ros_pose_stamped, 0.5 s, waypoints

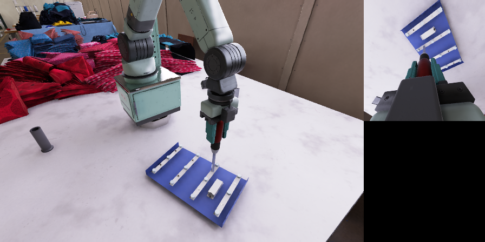R 478 2 200, 0 0 -100, -5 -100 0, 35. Camera 772 -308 553, -69 44 -58, 56 83 -3
pose: {position: {x: 0.4776, y: 0.0023, z: 0.1998}, orientation: {x: -1.000, y: 0.026, z: 0.000, w: 0.001}}
gripper: {position: 0.0346}

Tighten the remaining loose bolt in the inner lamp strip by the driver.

pose: {position: {x: 0.4776, y: 0.0024, z: 0.1952}, orientation: {x: -1.000, y: 0.027, z: -0.001, w: 0.000}}
gripper: {position: 0.0245}
